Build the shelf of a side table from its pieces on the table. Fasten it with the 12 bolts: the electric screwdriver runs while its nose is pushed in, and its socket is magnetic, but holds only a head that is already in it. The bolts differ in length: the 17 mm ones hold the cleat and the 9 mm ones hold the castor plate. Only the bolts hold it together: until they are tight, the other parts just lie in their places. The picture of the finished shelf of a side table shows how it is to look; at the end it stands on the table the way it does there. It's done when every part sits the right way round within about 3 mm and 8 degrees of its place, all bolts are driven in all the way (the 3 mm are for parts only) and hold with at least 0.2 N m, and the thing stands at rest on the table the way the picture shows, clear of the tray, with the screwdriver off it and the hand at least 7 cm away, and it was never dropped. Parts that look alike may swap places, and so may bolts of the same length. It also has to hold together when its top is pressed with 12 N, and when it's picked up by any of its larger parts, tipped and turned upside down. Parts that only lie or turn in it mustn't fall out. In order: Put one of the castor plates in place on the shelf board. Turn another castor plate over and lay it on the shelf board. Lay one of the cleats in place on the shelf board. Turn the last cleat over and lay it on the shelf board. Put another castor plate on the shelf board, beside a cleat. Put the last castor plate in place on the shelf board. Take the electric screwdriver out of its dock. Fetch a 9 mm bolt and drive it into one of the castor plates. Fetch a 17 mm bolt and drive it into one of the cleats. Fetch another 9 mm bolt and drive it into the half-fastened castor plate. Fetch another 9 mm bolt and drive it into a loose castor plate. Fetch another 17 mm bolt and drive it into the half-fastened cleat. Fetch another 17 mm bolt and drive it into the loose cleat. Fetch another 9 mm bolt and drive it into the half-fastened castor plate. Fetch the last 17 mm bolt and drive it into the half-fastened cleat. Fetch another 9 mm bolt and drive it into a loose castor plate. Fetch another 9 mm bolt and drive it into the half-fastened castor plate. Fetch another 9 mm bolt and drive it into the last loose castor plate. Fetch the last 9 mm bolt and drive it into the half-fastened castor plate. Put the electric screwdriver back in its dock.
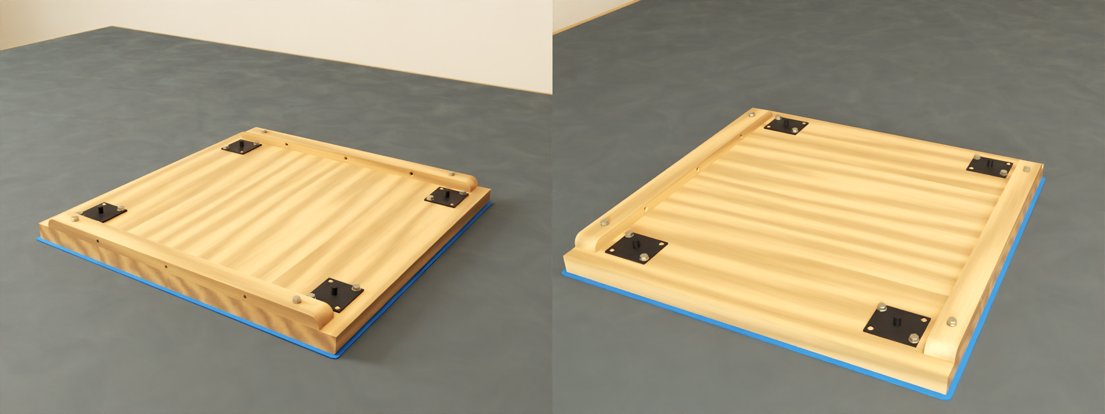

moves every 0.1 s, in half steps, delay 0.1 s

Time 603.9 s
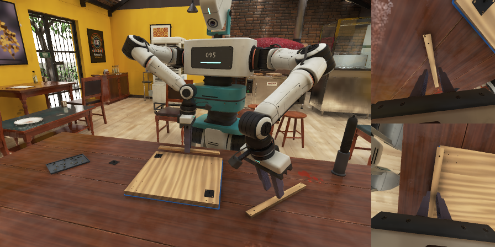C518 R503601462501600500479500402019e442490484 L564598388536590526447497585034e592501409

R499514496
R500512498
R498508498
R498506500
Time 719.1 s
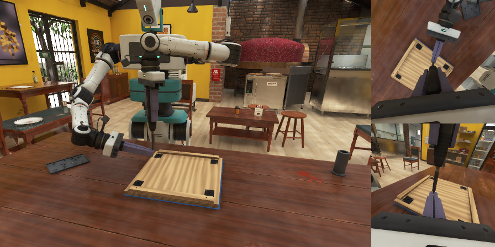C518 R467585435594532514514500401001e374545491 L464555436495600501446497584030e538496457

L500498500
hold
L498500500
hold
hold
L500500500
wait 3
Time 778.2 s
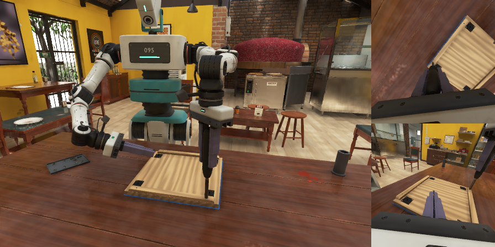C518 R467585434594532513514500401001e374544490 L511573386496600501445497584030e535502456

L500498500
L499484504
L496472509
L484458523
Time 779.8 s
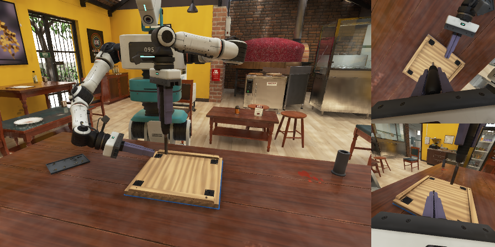C518 R467585434594532514514500401001e374544490 L476552424496600501445497584030e543494458

L452492551
L466502537
L478508522
L490512510
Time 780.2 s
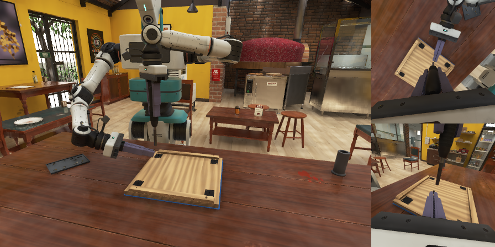C518 R467585434594532514514500401001e374544490 L466550435496600501445497584030e538493457

L496512503
L500506500
hold
hold
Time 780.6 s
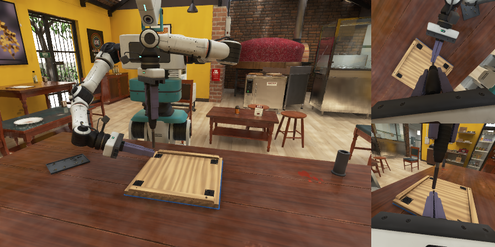C518 R467585434594532513514500401001e374544490 L464553436496600502445496584030e537494457

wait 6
L500500500
L500510498
L502518498
L502516498
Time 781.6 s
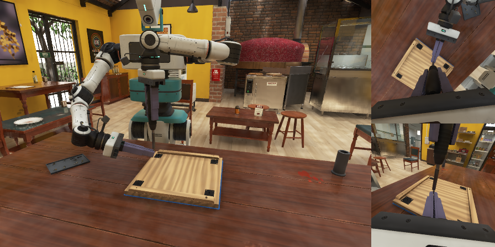C518 R467585434594532513514500401001e374544490 L464555436496600502445496584030e537495457

L500508500
hold
hold
hold
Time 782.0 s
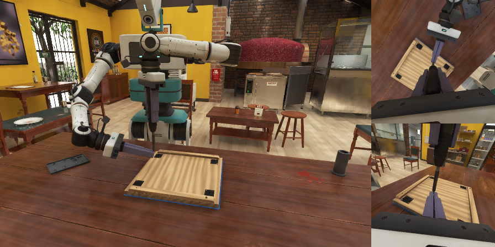C518 R467586434594532513514500401001e374544490 L464556436496600502445496584030e537496457

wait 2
R500494500
L500500500
R500496500 L498496498
L500496498
L502498498
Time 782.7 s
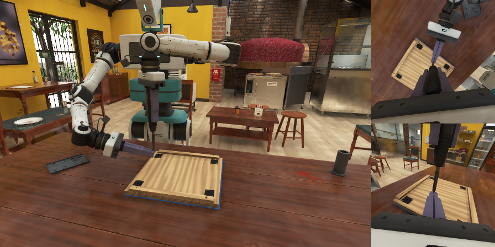C518 R467585434594532513514500401001e374544490 L464555435496600502445496584030e537496457

L504500499
L503500504
L501500506
L497500507
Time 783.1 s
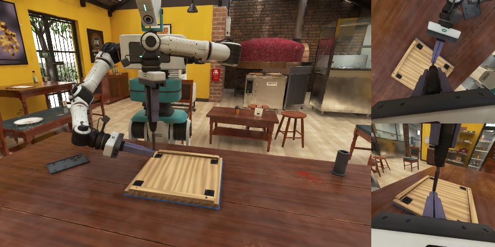C518 R467585434594532513514500401001e374544490 L465555435495600502445496584030e538496457

L495500505
L494498501
L495498497
L497500494
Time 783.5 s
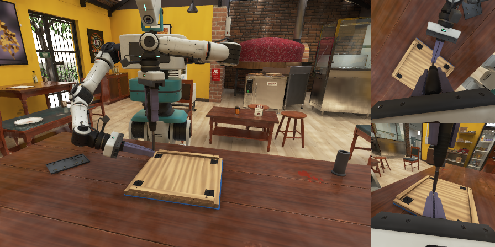C518 R467585434594532514515500401001e374544490 L464555436497600501445498584030e537495457

L501500496
L504498497
L504498501
L503500504
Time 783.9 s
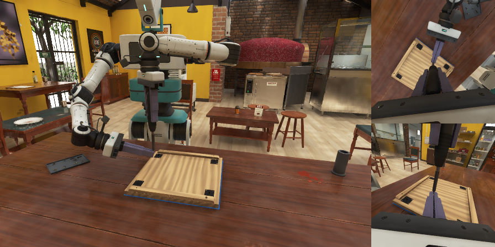C518 R467585434594532513514500401001e374544490 L464555435496600502445496584030e537495457

L501500504
L496500503
hold
hold
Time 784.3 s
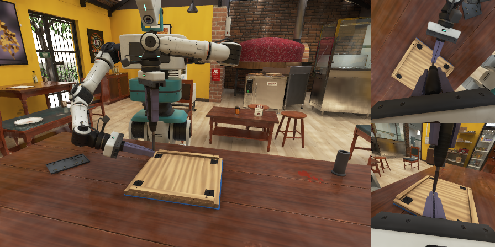C518 R467585434594532514514500401001e374544490 L464555436496600501445497584030e537496457

hold
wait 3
L500500500500486502500
L500500502500454502500
L500500502500432500500
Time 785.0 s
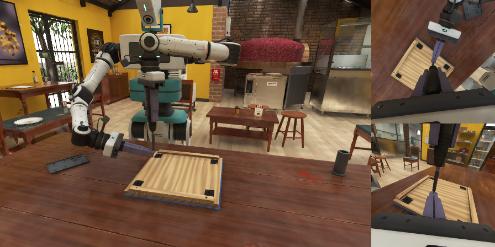C518 R467585434594532514514500401001e374544490 L464555436496600501442497581030e537496457

L498500502500424500500
L498500500502424502500
L498498500502424502500
L498498500500424502500e502494500
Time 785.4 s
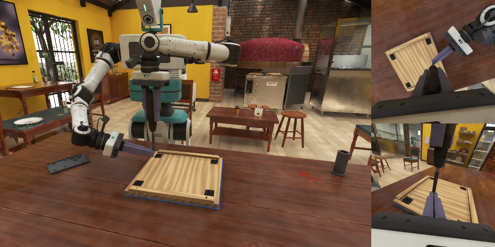C518 R467585434594532514515500401001e374544490 L463556434496600499408497538030e537496457

L498498502500424500500
L500498500500444502500
L500498498500490502500
L500498498502524502500
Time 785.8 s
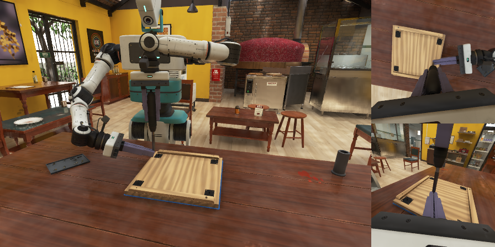C518 R467585434594532514514500401001e374545490 L463556433497600496401496486030e537495457

L498498500500536500500
L498498502500538500500
L499496504500536500500
L500496502500536502500
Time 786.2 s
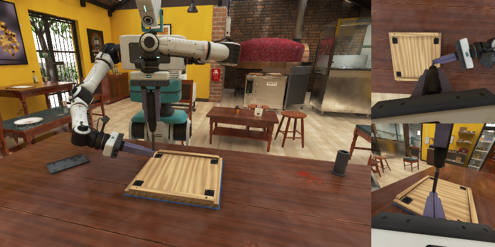C518 R467585434594532514514500401001e374545490 L463556434496600497401497509030e537495457

L500498500500536502500
L500498500502526502500
L500500500502508500500
L500500500500494500500
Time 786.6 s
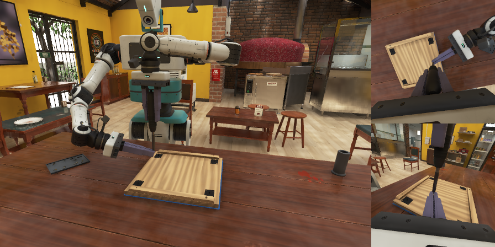C518 R467585434594532514514500401001e374545490 L463556434496600498406496534030e537495457

L500500502500488500500
L500500502500490500500
hold
hold
